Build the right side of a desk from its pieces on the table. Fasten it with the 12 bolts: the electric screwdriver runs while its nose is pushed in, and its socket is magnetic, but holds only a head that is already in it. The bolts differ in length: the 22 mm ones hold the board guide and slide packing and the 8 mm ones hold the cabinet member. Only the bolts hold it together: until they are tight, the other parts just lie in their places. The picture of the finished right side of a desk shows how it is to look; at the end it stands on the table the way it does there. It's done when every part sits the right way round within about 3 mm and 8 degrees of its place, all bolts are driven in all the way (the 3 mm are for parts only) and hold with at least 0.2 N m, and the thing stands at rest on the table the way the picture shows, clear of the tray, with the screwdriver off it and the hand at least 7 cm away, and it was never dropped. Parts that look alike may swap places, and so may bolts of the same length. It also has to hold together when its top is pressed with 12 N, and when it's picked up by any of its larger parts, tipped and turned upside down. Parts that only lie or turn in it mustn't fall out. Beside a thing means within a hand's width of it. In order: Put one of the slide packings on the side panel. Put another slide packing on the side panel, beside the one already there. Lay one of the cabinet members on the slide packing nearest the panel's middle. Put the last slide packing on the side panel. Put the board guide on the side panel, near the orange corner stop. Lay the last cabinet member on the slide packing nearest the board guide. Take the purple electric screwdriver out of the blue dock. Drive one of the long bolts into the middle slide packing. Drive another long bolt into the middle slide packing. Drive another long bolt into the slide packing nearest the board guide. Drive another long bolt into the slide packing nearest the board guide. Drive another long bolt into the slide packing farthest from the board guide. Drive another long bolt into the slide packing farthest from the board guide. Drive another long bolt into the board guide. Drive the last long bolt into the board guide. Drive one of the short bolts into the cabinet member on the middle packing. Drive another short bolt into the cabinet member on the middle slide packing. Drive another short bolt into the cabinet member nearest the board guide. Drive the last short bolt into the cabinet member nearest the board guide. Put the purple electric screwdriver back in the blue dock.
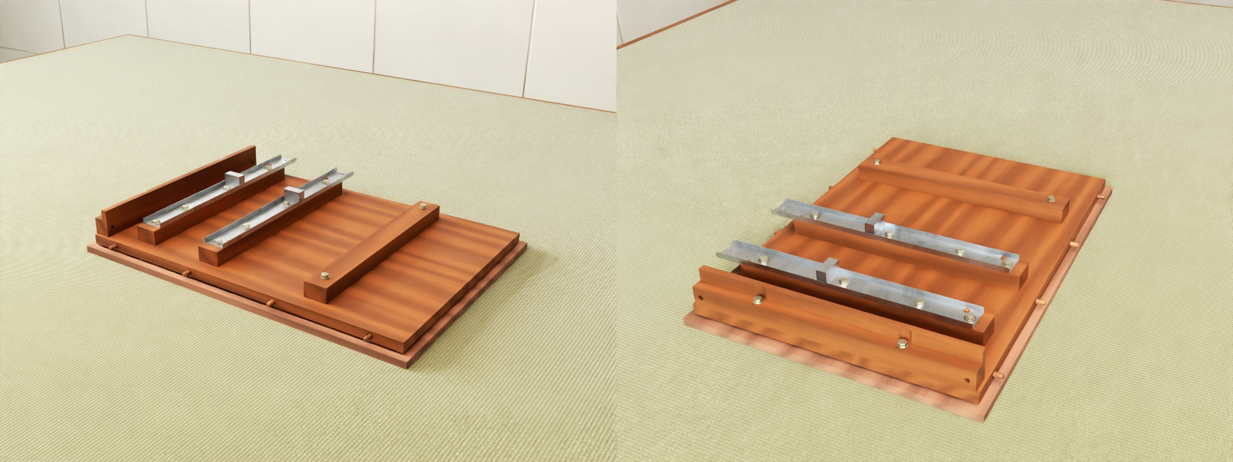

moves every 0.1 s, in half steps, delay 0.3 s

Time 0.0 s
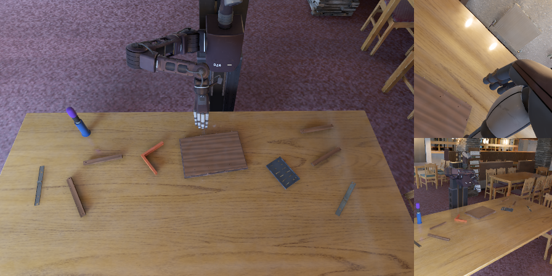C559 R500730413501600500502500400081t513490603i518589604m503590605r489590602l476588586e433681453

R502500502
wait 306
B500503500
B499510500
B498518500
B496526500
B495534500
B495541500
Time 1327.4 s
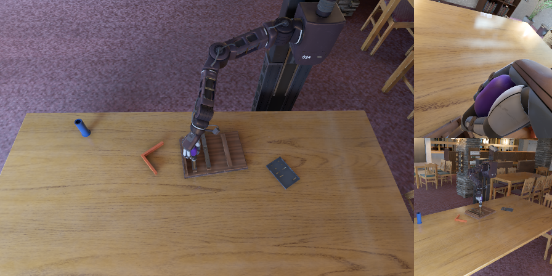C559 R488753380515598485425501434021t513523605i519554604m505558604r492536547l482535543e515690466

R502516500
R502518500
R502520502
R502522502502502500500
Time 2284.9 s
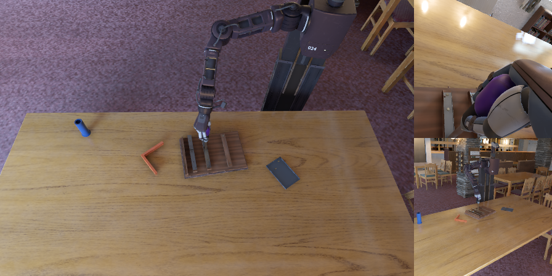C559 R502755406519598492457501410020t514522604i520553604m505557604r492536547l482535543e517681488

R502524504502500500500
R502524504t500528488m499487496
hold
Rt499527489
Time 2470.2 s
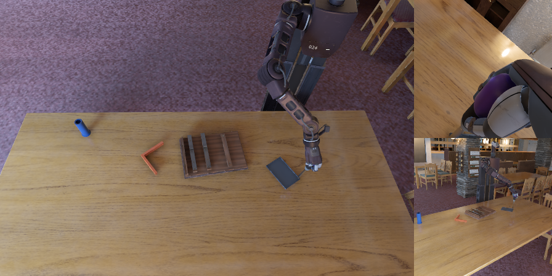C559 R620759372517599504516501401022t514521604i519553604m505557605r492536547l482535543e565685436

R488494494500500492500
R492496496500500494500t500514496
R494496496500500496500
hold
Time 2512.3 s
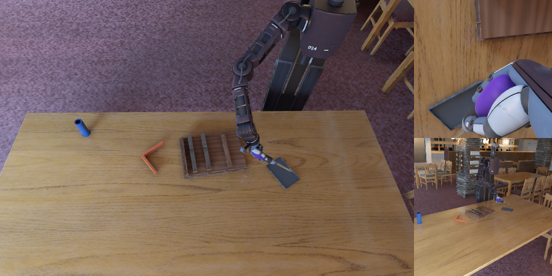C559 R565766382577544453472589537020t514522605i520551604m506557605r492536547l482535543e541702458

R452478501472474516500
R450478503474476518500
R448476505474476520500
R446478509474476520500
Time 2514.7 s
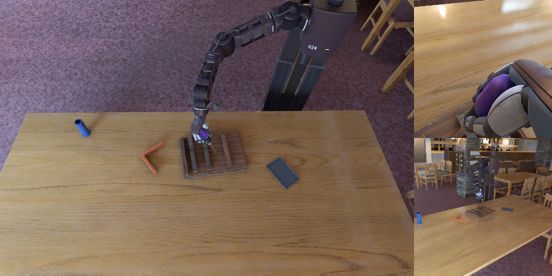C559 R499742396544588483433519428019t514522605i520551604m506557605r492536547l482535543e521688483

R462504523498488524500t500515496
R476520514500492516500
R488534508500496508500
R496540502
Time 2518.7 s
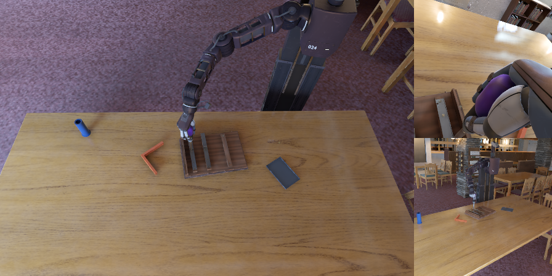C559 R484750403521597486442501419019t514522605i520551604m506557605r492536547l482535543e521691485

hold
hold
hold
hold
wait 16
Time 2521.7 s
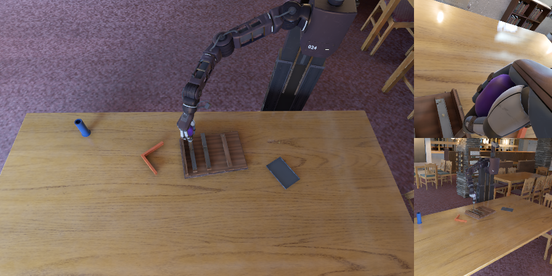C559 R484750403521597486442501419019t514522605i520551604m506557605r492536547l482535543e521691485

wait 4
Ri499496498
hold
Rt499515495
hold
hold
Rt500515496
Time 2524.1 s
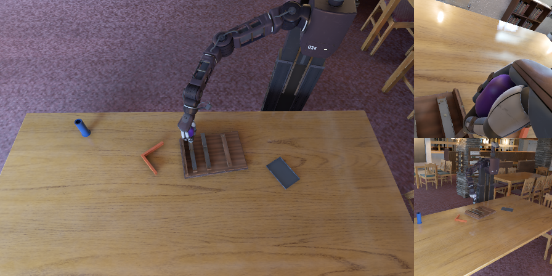C559 R485752402521597486442501419019t513522604i519551604m506557605r492536547l482535543e521691485

R502502502m499488495
R502502500
hold
R502500502
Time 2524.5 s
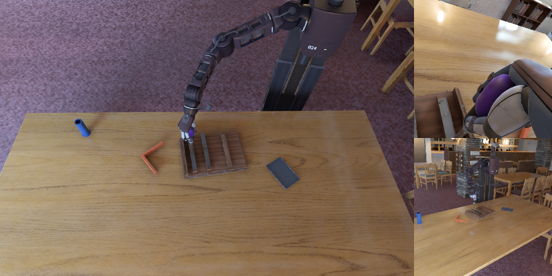C559 R485752402521597486442501419019t513522605i519551604m506557605r492536547l482535543e521692484

R502500502
R504502502
R504502502
hold
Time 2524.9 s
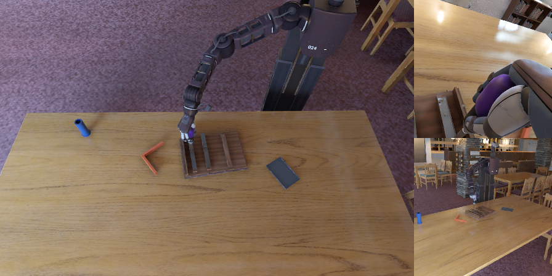C559 R484753402521597486442501419019t514522605i519551604m505557605r492536547l482535543e521692484

R504496502
Rt500515495
hold
hold
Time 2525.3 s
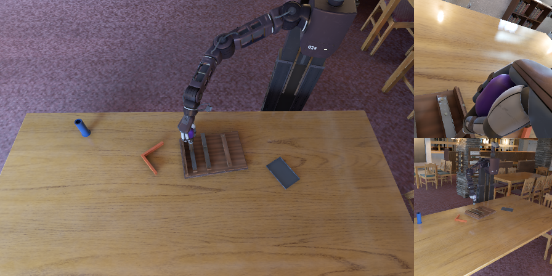C559 R484754402521597486442501419019t514522605i519551604m505557605r492536547l482535543e522693484

hold
hold
hold
Ri500497499
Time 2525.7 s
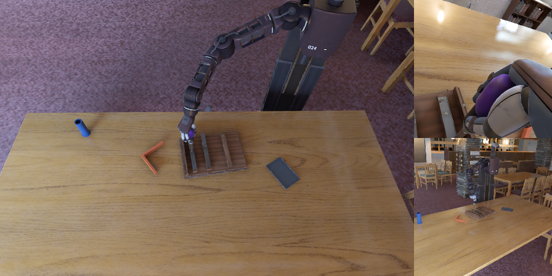C559 R484754402521597486442501419019t514522604i519551604m505557605r492536547l482535543e522693484

hold
Rt499515496
hold
Ri499497499
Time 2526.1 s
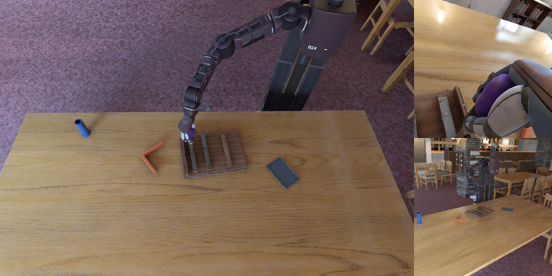C559 R484754402521597486442501419019t514522604i520551604m505557605r492536547l482535543e522693484

hold
hold
hold
hold
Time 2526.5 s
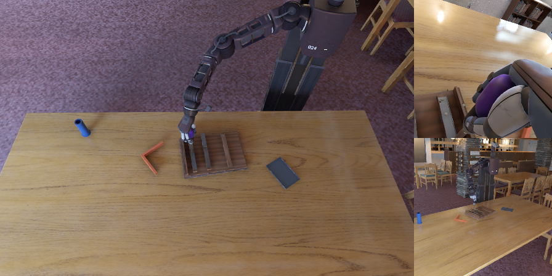C559 R485754402521597486442501419019t513522604i520551604m505557605r492536547l482535543e522693484

hold
hold
hold
hold
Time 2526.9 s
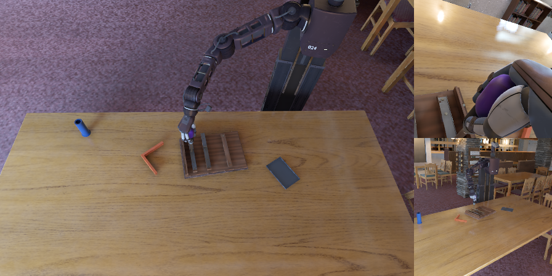C559 R485754402521597486442501419019t513522604i519551604m505557605r492536547l482535543e522693484

hold
hold
hold
hold
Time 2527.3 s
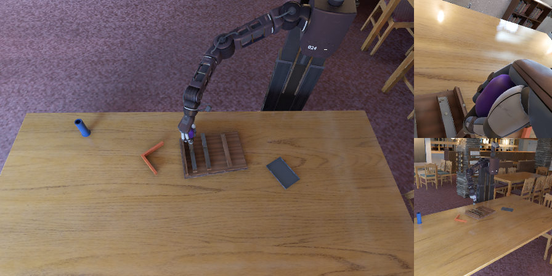C559 R485754402521597486442501419019t513522604i519551604m505557605r492536547l482535543e522693484

hold
hold
hold
hold
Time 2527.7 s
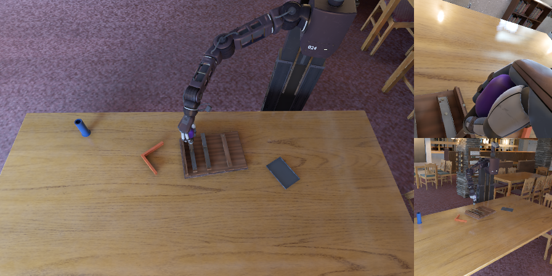C559 R485754402521597486442501419019t513522604i519551604m505557605r492536547l482535543e522693484

hold
hold
hold
hold
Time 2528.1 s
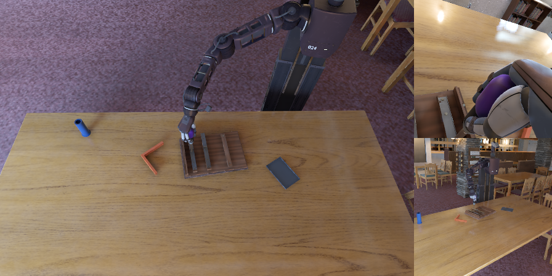C559 R485754402521597486442501419019t513522604i519551604m505557605r492536547l482535543e522693484

hold
hold
hold
hold
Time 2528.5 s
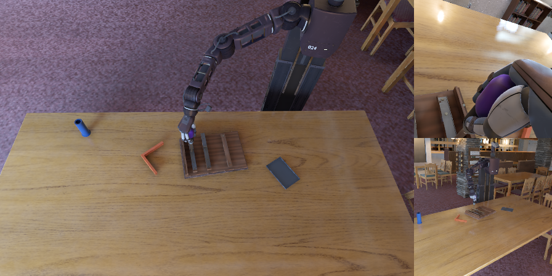C559 R485754402521597486442501419019t513522604i519551604m505557605r492536547l482535543e522693484

hold
hold
hold
hold
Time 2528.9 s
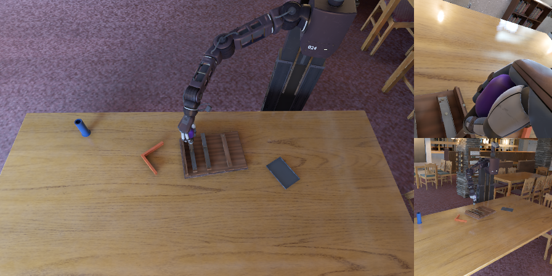C559 R485754402521597486442501419019t513522604i519551604m505557605r492536547l482535543e522693484

hold
hold
hold
hold
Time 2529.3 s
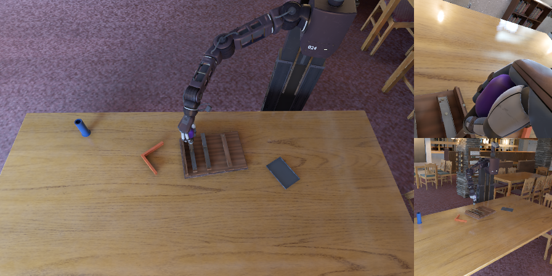C559 R485754402521597486442501419019t513522604i519551604m505557605r492536547l482535543e522693484

hold
hold
hold
R504498502
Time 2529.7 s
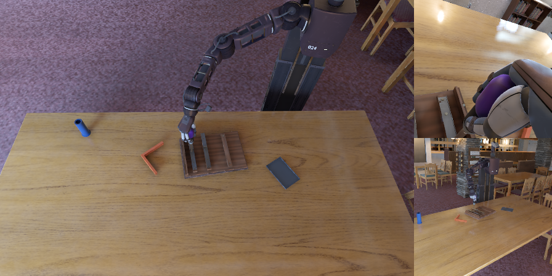C559 R485754402521597486442501419019t513522604i519551604m505557605r492536547l482535543e522693484

R504502504t500512497i500498499m500491496
Rt500504499i500499500m500497499
Rt500499500i500501500m500501500
Rt500497500i500503500m500503500
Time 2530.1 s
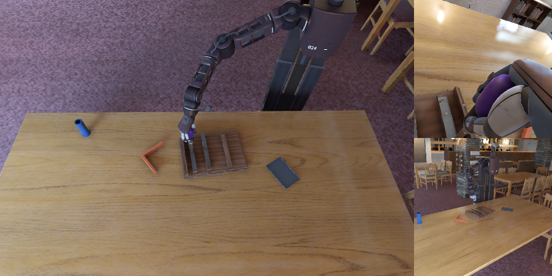C559 R485754402521597486442501419019t513522604i520551604m505557605r492536547l482535543e522693484

hold
hold
Rt500497500i500503500m500502500
hold
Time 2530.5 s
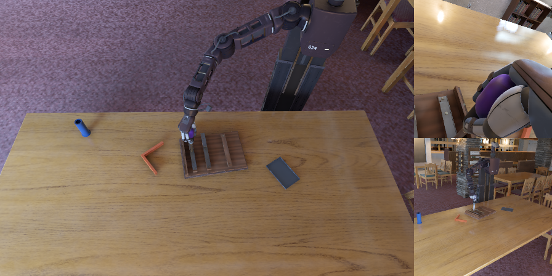C559 R485754402521597486442501419024t514520604i520553604m506559605r492536547l482535543e522693484

hold
Rt500498500i500502501r500500501l500500501
Ri500504501m500501500r500499504l500499502
R502500500502500504500t499499500i500504501r500499503l500499502
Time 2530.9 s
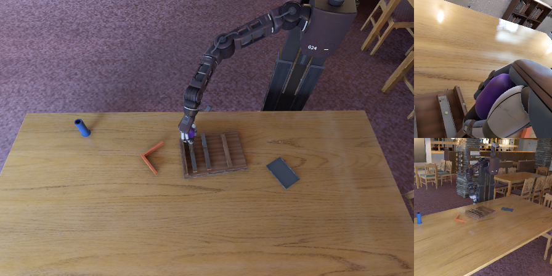C559 R485754403521597486442501419029t513517604i520556604m506561605r492536547l482535543e522693484

R502500502504500506500i500504501r500498505l500499505
R500500502504500508500r499500503l500500503
R500500502504500508500r499500503l500500502
Rr500500502l500500501
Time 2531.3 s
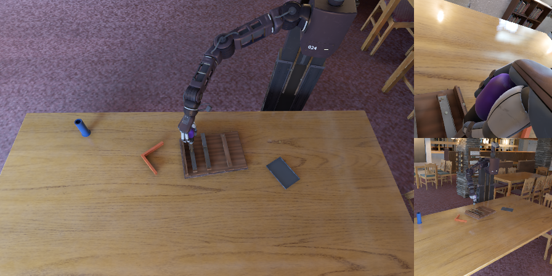C559 R484754402520597487442501419033t513516604i520560605m506562605r492535550l482534545e521693484

Rl500500501
Rl500500501
Rt500501500i500499500r500499501l501499502
Rt500506500i500497500m500498500l501499501
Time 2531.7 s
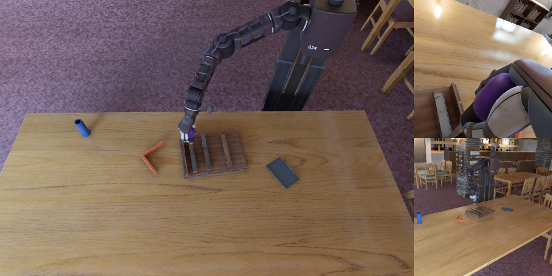C559 R484755403516598489442500419034t513515604i520562605m506562605r491535554l482534548e521692484

Rt501512498i499494499m500495499r500500498l500500499
Rt501518496i499491498m499492498l500500498
Rt501511497i500496499m499496499l501500498
R502498500t501514496i500497499m500496499r500500498l501501498
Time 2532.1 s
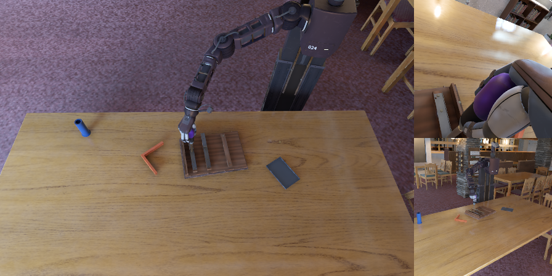C559 R484754403516598489442500419030t513518604i520560605m506561605r492534555l482533550e521692484

Rt500515496i500497499m500496499r500500498l501500498
Rt500517496i499494499m500493499r500500498l500500498
Rt500517495m500493498r500500498l500500498
Rr500500498
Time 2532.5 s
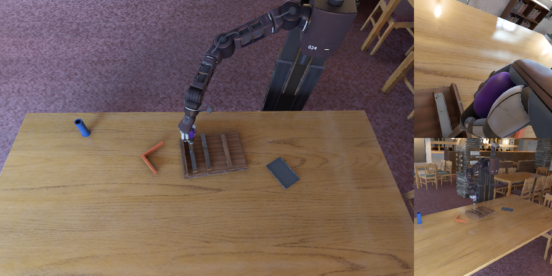C559 R484755403516598489442501419023t514521604i519555604m505558604r492534552l483533547e521692484

Rr500500498l500501498
Rr500501498
hold
Rl500501499
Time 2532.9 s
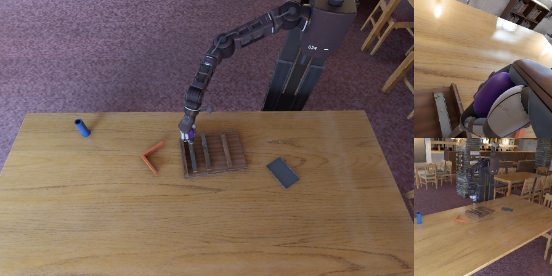C559 R484754403516598489442501419022t514521604i519555605m505557604r492534549l482533545e521692484

Rr500501499
Rt499517495
hold
hold
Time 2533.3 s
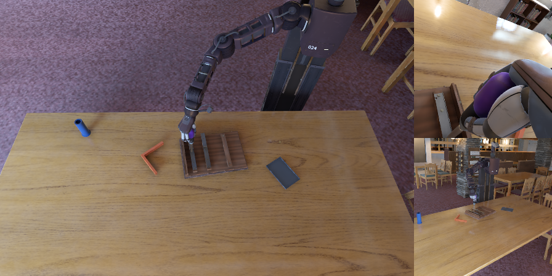C559 R484754403516598489442501419022t514521604i519555605m505557604r492535548l482535543e521692484

hold
hold
hold
hold
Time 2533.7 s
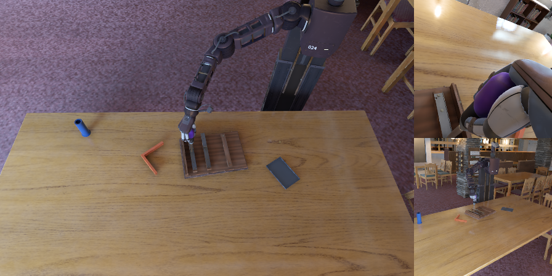C559 R484754403516598489442501419022t513521604i519555605m505557604r492536547l482535543e521692484

hold
hold
hold
hold
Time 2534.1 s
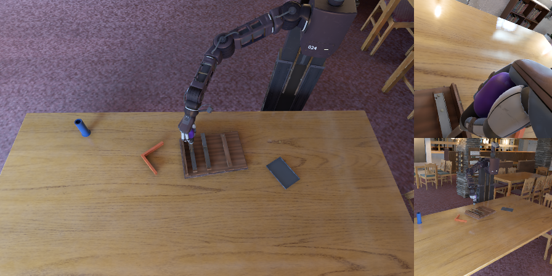C559 R484754403516598489442501419022t513521604i519555605m505557604r492536547l482535543e521692484

hold
hold
hold
hold
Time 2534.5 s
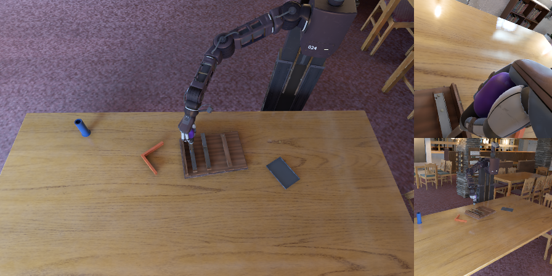C559 R484754403516598489442501419022t513521604i519555605m505557604r492536547l482535543e521692484

hold
hold
hold
hold
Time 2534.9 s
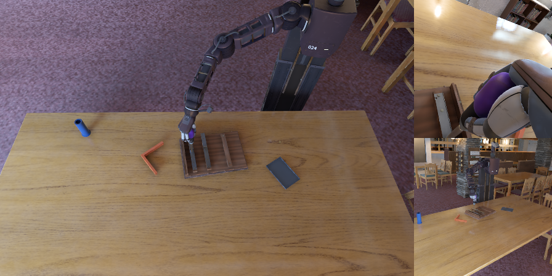C559 R484754403516598489442501419022t513521604i519555605m505557604r492536547l482535543e521692484

Rt499517495
hold
hold
hold
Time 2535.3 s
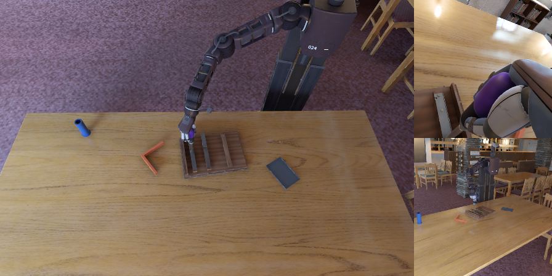C559 R484754403516598489442501419022t513521604i519555605m505557604r492536547l482535543e521692484

hold
hold
hold
hold
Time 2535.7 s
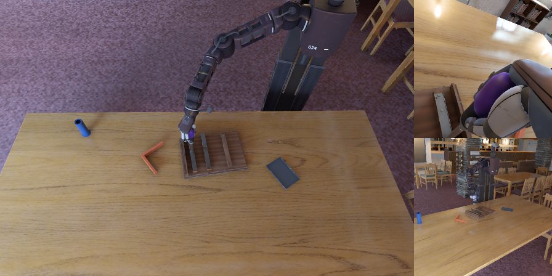C559 R484754403516598489442501419022t513521604i519555605m505557604r492536547l482535543e521692484

hold
hold
hold
hold
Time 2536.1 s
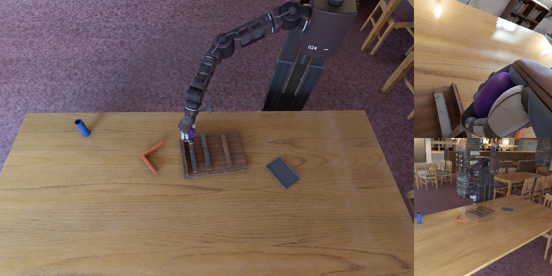C559 R484754403516598489442501419022t513521604i519555605m505557604r492536547l482535543e521692484

hold
hold
hold
hold
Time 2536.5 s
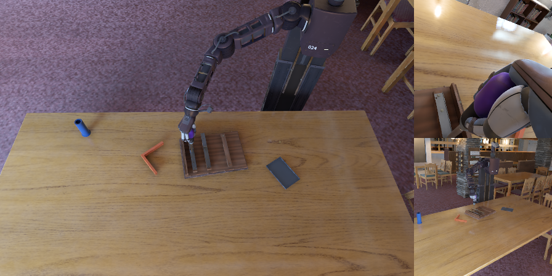C559 R484754403516598489442501419022t513521604i519555605m505557604r492536547l482535543e521692484

hold
hold
hold
R502498502
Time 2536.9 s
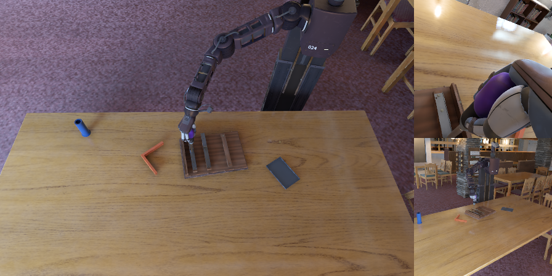C559 R484754403516598489442501419022t513521604i519555605m505557604r492536547l482535543e521692484

R504498500504500504500
R504498500508500508500
R506498498510498512500
R504498500510498514500
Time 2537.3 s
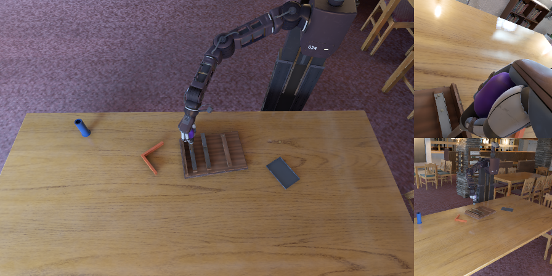C559 R484754403516598490442501419022t513521604i519555605m505557604r492536547l482535543e521692484

hold
R500498502500500502500
hold
hold
